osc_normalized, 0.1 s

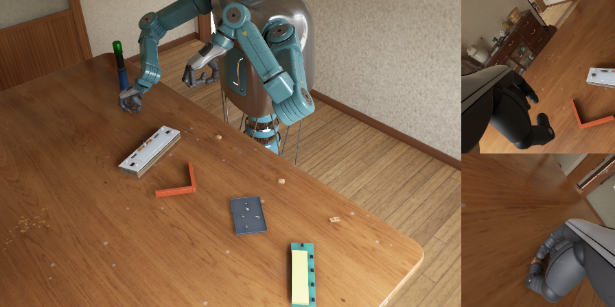R 507 -199 -5, 0 0 -100, 67 -74 0, 2, tips 18 35 106, 18 59 107, 6 44 64. L 408 316 365, 0 0 -100, -100 0 0, 12, tips 18 -28 106, 17 -66 108, 6 -44 74. Base. Camera 850 1333 1044, -35 -68 -64, -88 47 -1

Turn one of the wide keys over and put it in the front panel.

[0.000, 0.000, 0.000, 0.000, 0.000, 0.000, 0.99, 0.000, 0.000, 0.000, 0.006, -0.005, -0.001, 0.000, 0.000, 0.000, 0.000, 0.000, 0.000, 0.000, 0.000, 0.000, 0.75, 0.000, 0.000, 0.000, 0.000, 0.000, 0.000, 0.000, 0.000, 0.000, 0.000, 0.000, 0.000]
